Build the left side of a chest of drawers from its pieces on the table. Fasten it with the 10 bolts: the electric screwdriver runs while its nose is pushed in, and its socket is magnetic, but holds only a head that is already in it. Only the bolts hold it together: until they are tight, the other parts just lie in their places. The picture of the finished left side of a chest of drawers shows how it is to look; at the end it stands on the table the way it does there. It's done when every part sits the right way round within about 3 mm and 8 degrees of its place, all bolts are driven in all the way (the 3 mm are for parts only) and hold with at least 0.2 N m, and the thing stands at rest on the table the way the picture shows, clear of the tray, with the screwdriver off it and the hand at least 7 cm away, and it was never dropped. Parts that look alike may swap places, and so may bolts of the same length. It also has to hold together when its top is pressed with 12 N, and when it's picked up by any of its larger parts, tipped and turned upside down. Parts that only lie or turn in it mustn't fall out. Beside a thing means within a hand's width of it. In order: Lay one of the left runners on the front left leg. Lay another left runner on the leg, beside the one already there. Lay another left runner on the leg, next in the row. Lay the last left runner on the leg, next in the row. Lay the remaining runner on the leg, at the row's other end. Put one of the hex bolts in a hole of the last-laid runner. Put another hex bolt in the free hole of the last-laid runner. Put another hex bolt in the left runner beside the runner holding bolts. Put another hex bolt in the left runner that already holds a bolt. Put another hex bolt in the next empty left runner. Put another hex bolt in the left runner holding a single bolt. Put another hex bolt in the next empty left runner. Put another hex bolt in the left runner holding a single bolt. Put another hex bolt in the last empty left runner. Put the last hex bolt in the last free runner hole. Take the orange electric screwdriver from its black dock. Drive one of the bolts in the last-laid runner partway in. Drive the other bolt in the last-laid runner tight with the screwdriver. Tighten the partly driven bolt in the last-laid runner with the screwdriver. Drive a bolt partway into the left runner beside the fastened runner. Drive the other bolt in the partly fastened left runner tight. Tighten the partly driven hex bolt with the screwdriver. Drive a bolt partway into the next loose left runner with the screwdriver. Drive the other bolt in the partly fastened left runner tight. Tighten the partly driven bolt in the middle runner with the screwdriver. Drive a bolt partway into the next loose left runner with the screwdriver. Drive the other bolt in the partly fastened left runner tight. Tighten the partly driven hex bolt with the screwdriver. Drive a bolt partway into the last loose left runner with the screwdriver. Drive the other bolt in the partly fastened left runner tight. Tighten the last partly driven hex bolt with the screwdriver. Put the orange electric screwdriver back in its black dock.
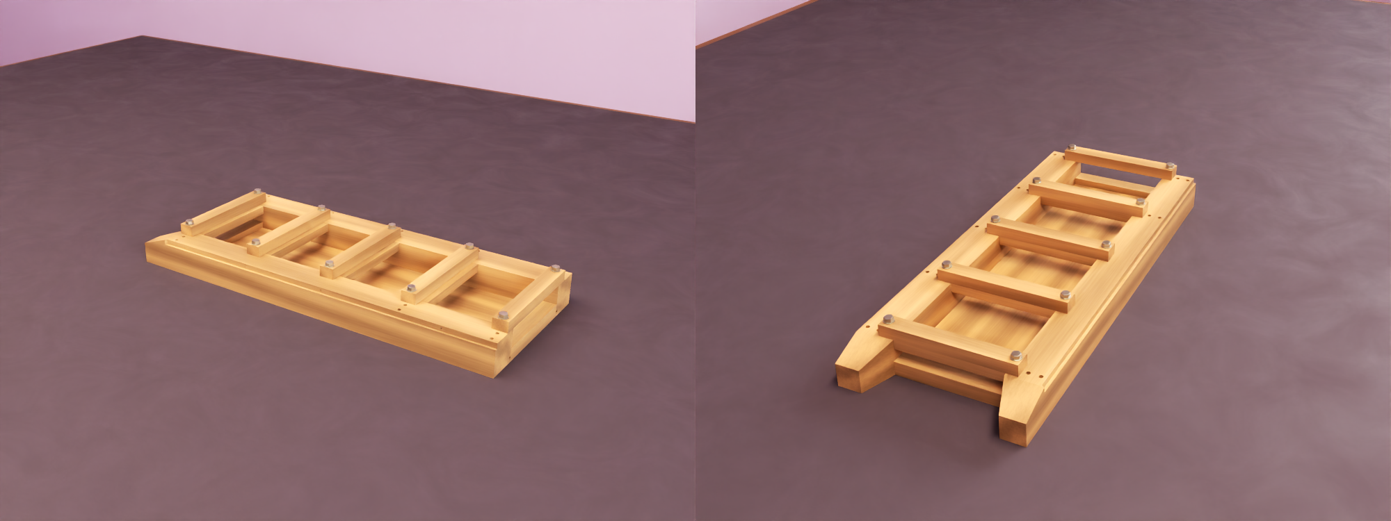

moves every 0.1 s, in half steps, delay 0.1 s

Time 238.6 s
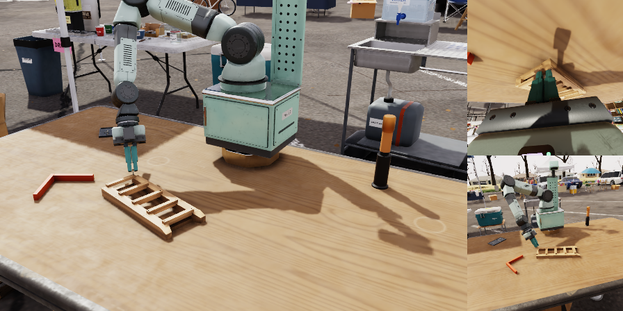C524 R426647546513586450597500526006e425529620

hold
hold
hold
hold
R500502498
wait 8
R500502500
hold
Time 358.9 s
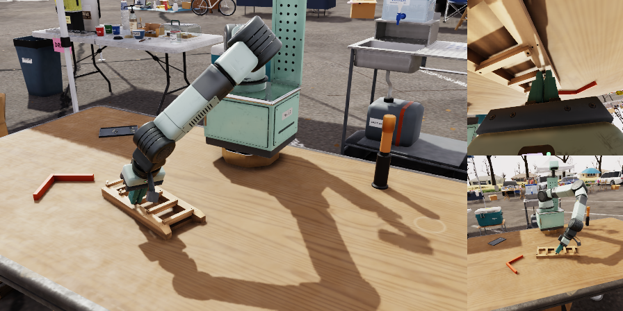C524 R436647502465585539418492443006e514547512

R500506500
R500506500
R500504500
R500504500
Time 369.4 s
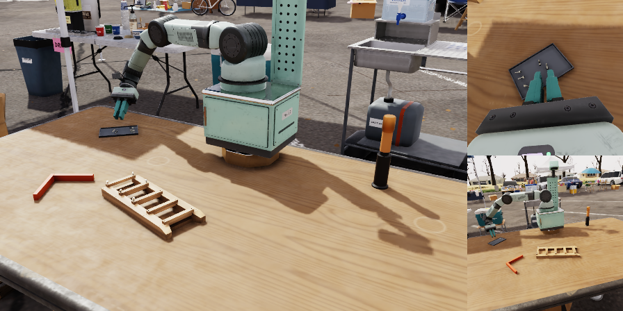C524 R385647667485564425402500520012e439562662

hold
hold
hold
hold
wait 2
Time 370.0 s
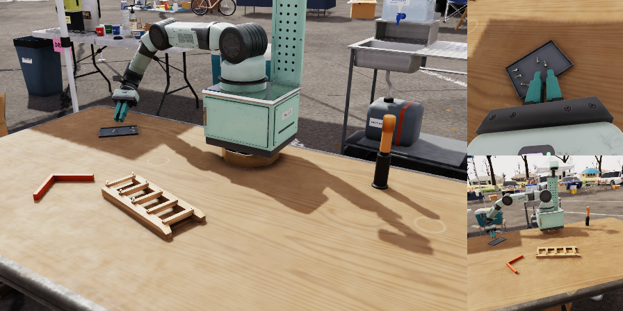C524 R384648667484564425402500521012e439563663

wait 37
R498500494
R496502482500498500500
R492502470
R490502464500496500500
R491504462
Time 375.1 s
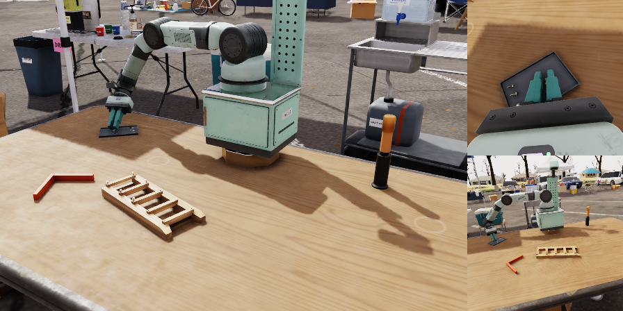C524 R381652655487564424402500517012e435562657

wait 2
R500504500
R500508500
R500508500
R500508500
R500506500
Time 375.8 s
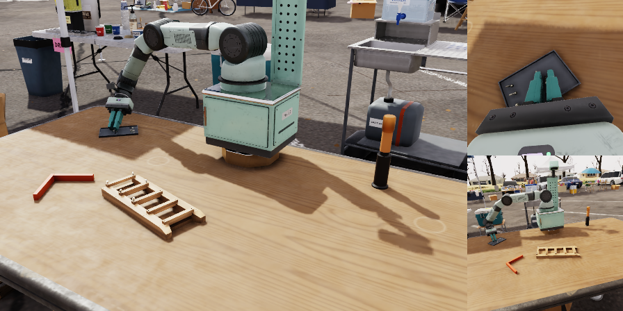C524 R381653655487564424402500517012e435563657

R500500500
hold
hold
hold
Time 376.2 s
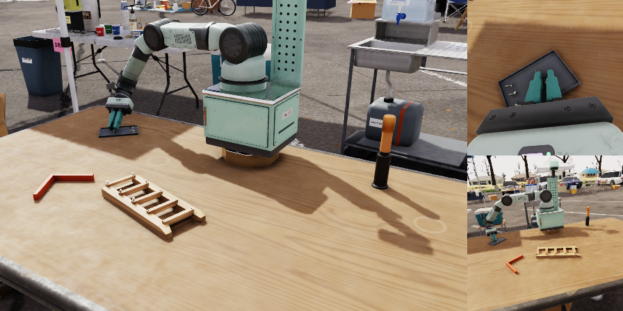C524 R381653655487564424402500517012e435563657

hold
hold
hold
hold
R500502500500500500488
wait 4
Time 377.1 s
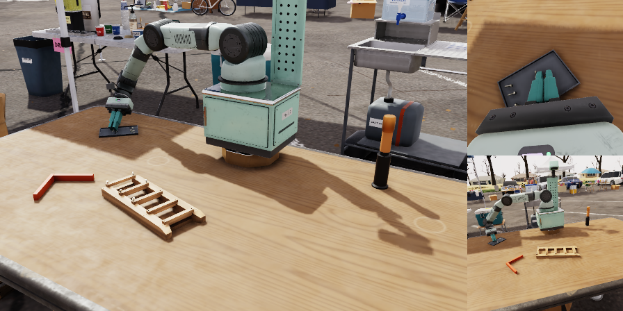C524 R381653655487564424402500517006e435563657

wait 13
R502496498
R502480496
R502462488502496500500
R510454464508490498500
R521452438514486498500
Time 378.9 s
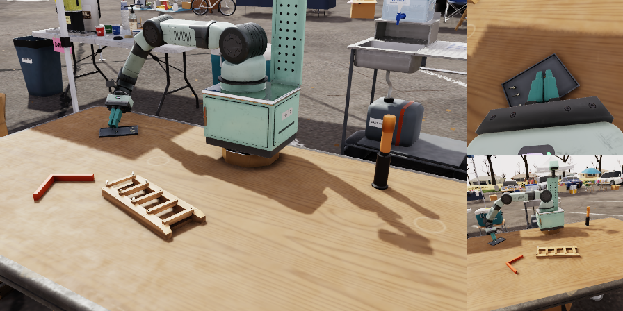C524 R382649654487564424401500517006e434558657

R527462420516482498500
R529470408518478498500
R529478404520478498500
R531478400520478500500
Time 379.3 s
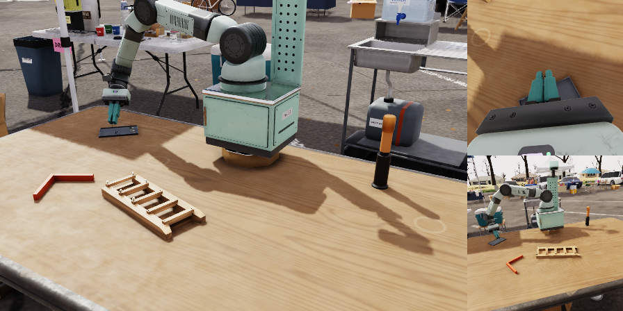C524 R387641638497573431400500504006e430537644

R533482400520476502500e501426424
R533484402520476502500
R533484404522476502500
R535484404522476504500
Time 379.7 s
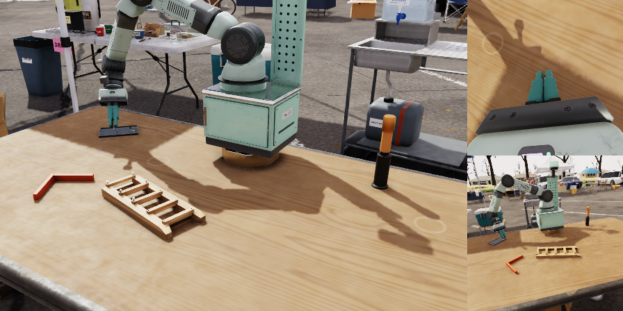C524 R394637616507582444401499487006e430521627

R539486407522476506500
R541490407522474508500
R539494403524472510500
R537498404524474510500
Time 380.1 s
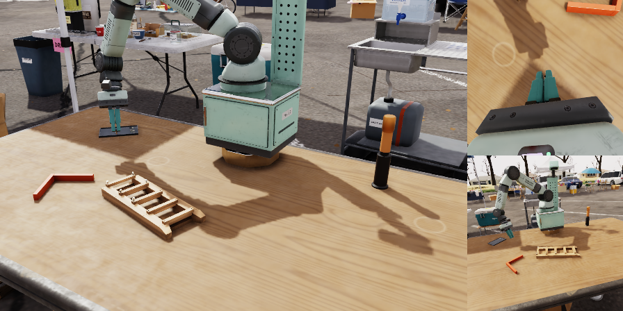C524 R402634595511591460405498468006e433509608

R539500407524474512500
R543500407524472514500
R543500411522472516500
R543498413522470518500
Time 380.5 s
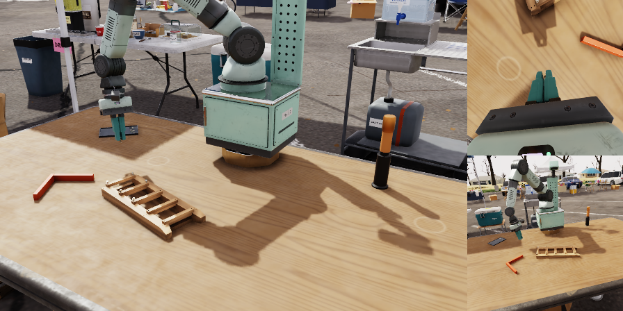C524 R411634575509597480414497449006e440502587

R543500413522470520500
R545502411522472522500
R551504415520472524500
R555502419520470524500
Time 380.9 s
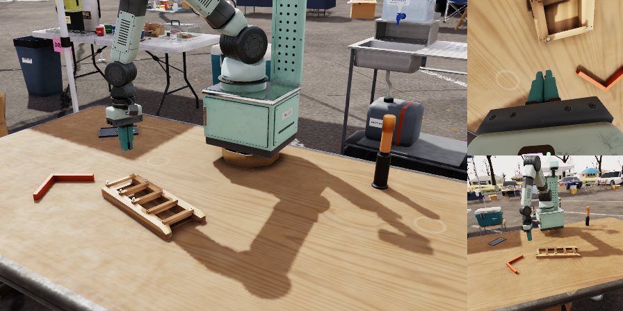C524 R421634556496600496428495431006e453500563

R559500417518470526500
R563500417516472526500
R565500423514472528500
R567500431514472528500
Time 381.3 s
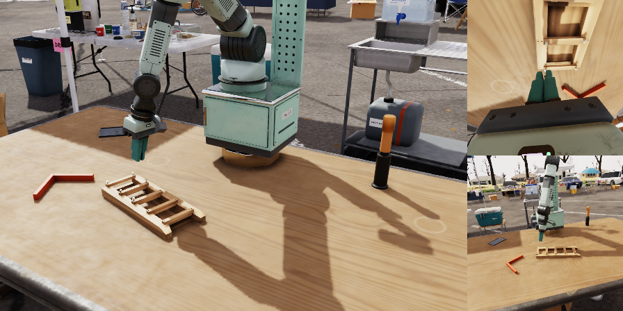C524 R433634538477597507446493416006e478502539

R567506435512474528500
R567514435510474528500
R557522443508478524500
R539528459504484516500
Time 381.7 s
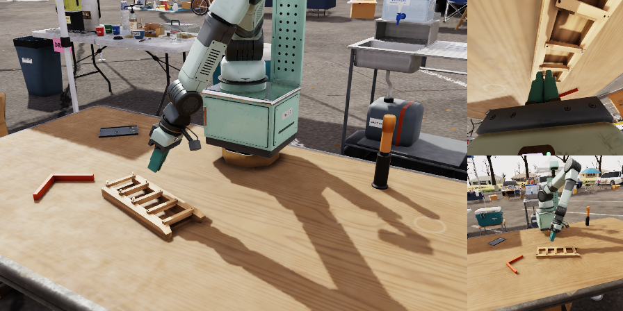C524 R447636524456589508465491407006e515513524

R522532476502492508500
R508530492
R502520500500498500500
hold
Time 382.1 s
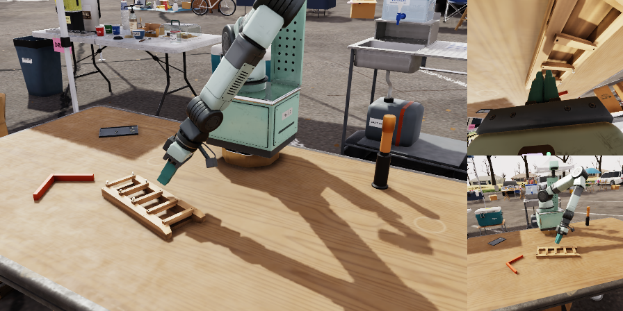C524 R452642518448585507472491404006e528524521

R500500500
hold
hold
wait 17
R500506500
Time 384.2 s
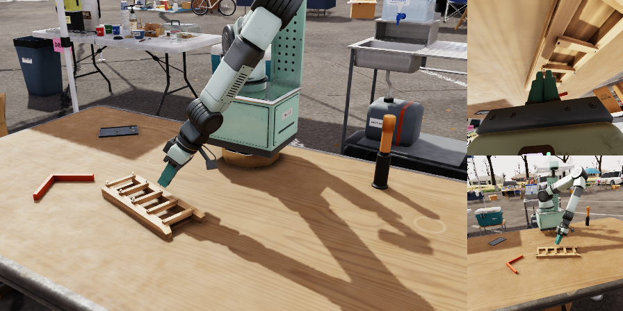C524 R453643518448585506473491404006e527524520

R498514500
R498514500
R500510500
hold
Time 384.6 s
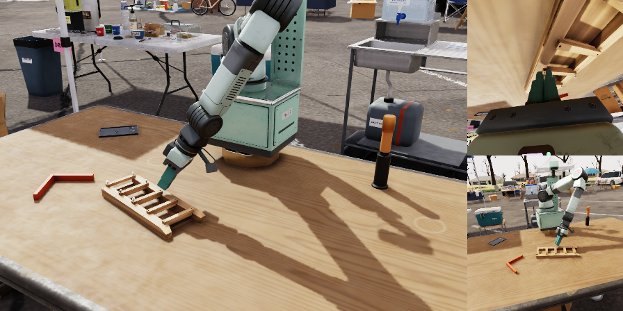C524 R452645518448585506473491404006e526526519

hold
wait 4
R500502500
R500504500
R500506500
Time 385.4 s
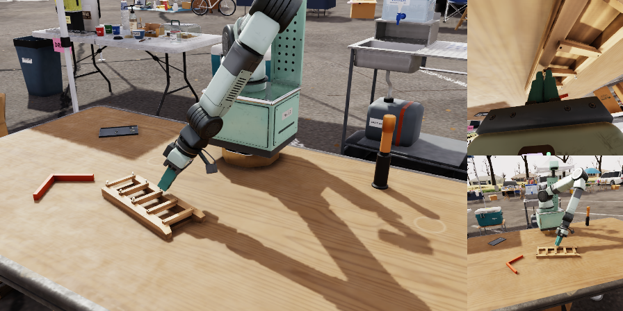C524 R452646518448585506473491404006e526526519

R500508500
R500508500
R500506500
R500504500
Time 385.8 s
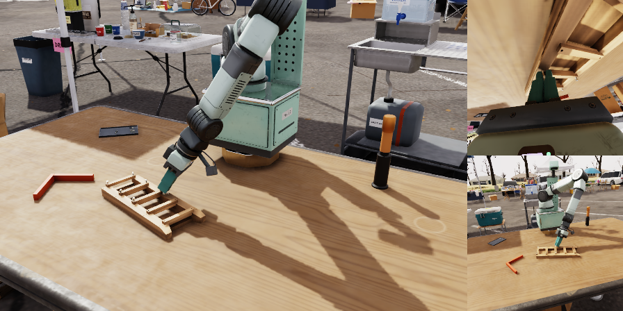C524 R452647518448585506473491404006e525528519

R500504500
R500504500
R500504500
hold
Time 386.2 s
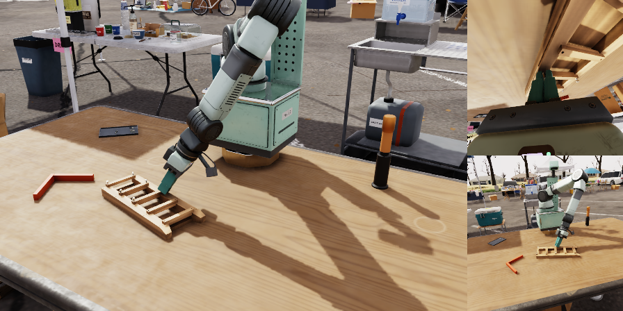C524 R452648518448585506473491404006e525528518

R500502500
hold
hold
hold
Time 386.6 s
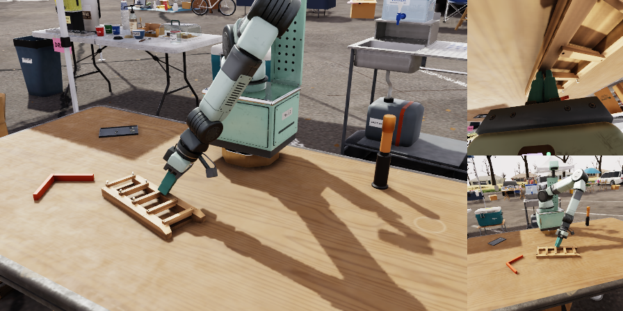C524 R452648518448585506473491404006e525529518

hold
hold
hold
R500500500500500502514
R500500500500500502507
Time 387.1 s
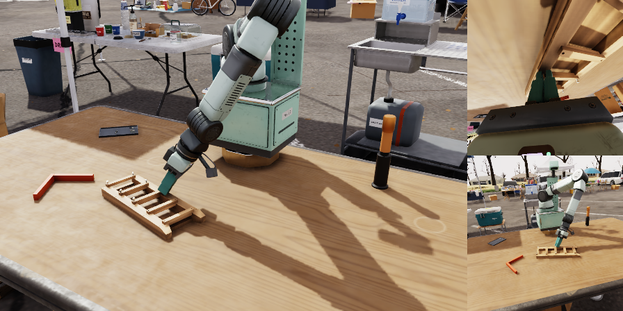C524 R452648518448585506473491404006e525529518

R500500500500500500500
hold
hold
hold
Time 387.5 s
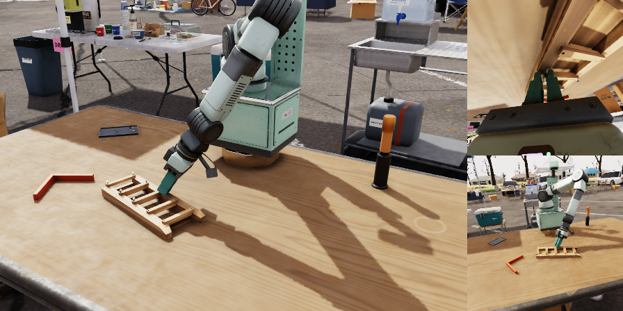C524 R452648518448585506473491404013e525529518

hold
hold
hold
hold
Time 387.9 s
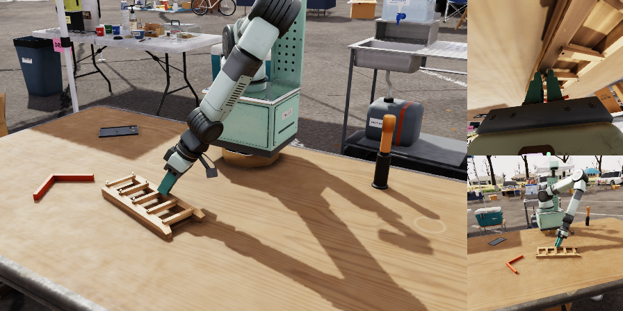C524 R452648518448585506473491404013e525529518

hold
hold
hold
hold
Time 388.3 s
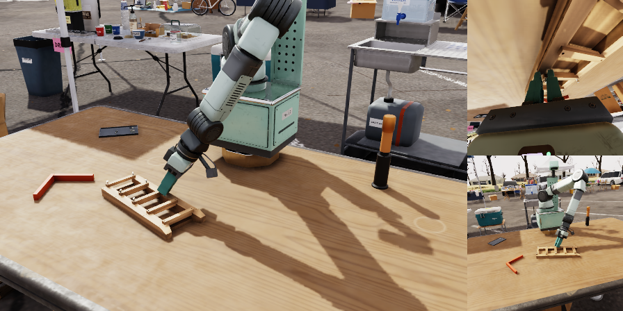C524 R452648518448585506473491404013e525529518

hold
hold
hold
hold
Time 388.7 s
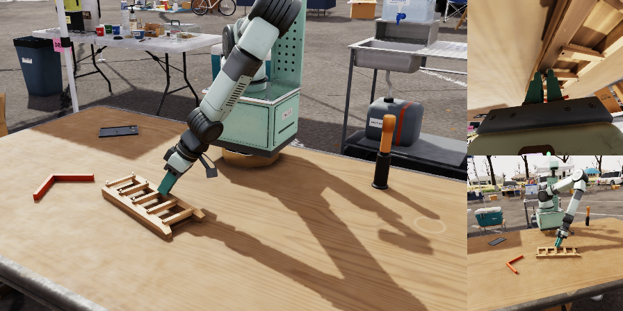C524 R452648518448585506473491404013e525529518

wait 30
R500486502
R498470502502500498500
R490458510508504492500
R478452524512510486500
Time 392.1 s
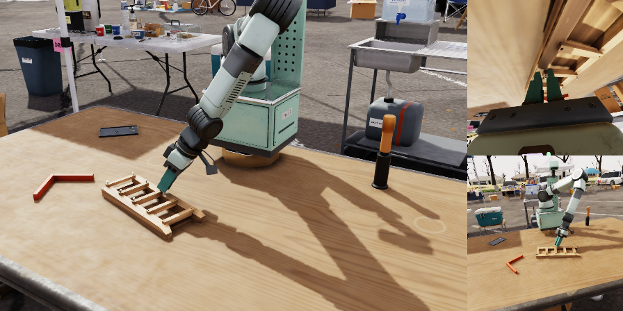C524 R452645518448585507473491404013e526526519

R459460543508518478500
R441474563498526474500
R433486575490528474500
R429492577486528474500
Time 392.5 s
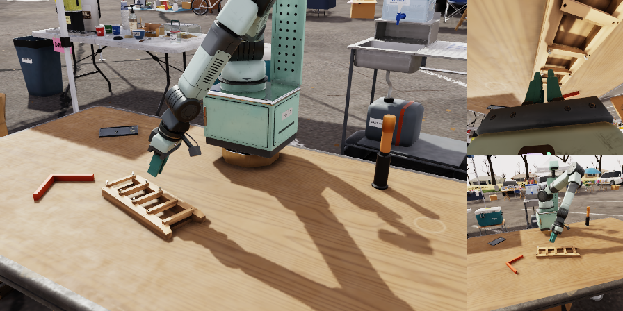C524 R444637527463591516461500408013e511516523

R435496573486528474500
R443496573486528476500
R443496577482530478500
R445498577482528478500
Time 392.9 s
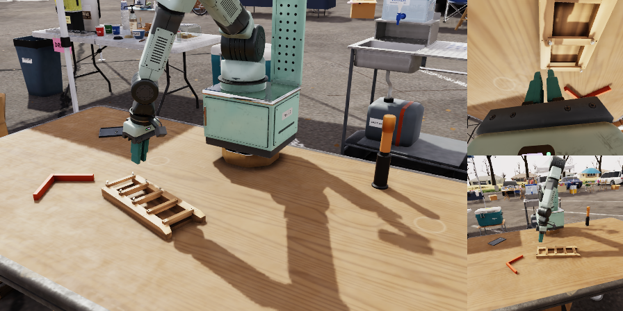C524 R430636544484598512442501418013e476505538

R449496583480528478500
R459494587478528480503
R463494594478530482500
R467496594478528482500
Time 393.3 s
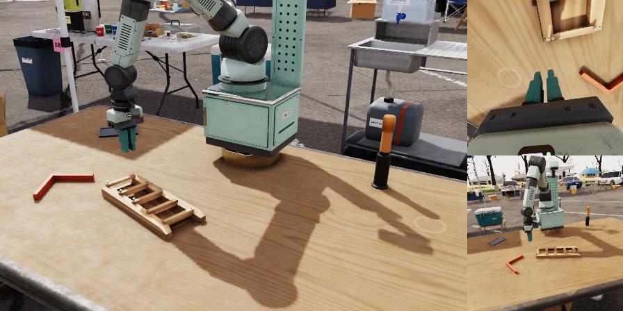C524 R419635561501600499426500433013e452502561

R469498594478528484496
R471498594476528486500
R471498596476528486500
R471496590476524488500
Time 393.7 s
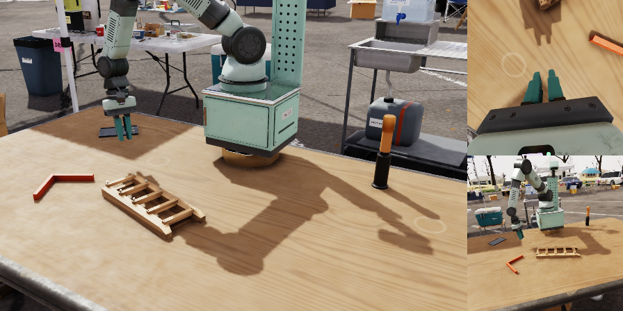C524 R413634582511597480413500450012e440503585

R467496590476524490500
R461496589478524490500
R461500591478524492500
R463502596478524494500
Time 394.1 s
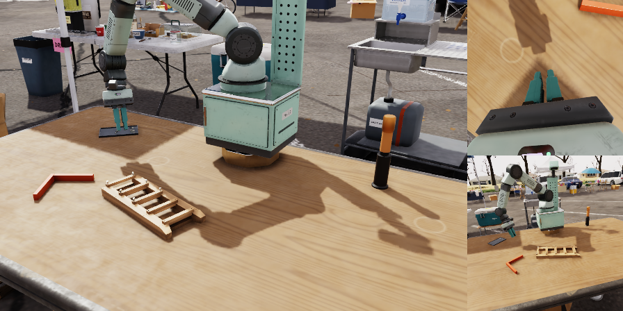C524 R405633601514591461406500466012e433509604

R467504594478524496500
R467508594478522496500
R469512594478520496500
R469516596480520498500
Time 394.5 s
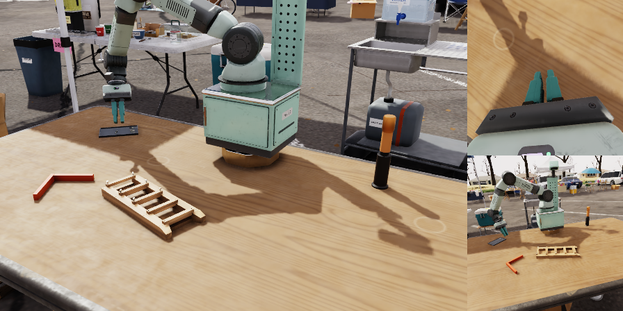C524 R398634621510583445401500483012e429520624

R471518596482520500500
R471518598482520500503
R475522598480520500500
R479528592482518502500
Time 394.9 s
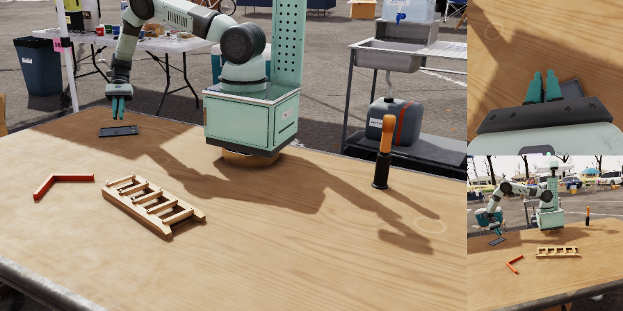C524 R391638643502573432400501498012e430536642

R485530576486516502497
R487530556488512502500
R490530534492508502500
R496528516
